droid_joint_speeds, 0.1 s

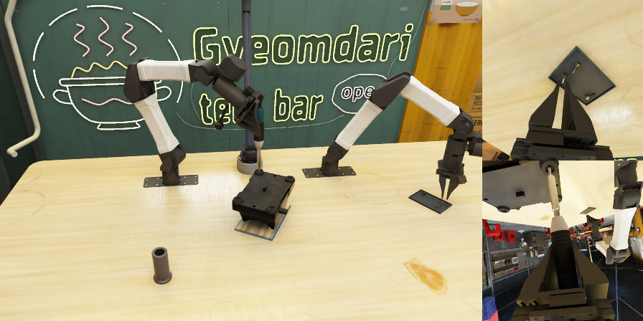R joints 64 -24 109 39 91 0, 207 -3 256, 38 74 -56, -89 45 -1, 32. L joints -59 27 90 60 89 91, 307 616 36, 3 3 -100, -50 -86 -4, 11. Camera 1266 -185 761, -86 10 -49, 12 99 1

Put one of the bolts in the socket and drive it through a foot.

[-0.02, 0.02, -0.01, 0.00, 0.00, 0.00, 0.71, 0.00, 0.00, 0.00, 0.00, 0.00, 0.00, 0.85]
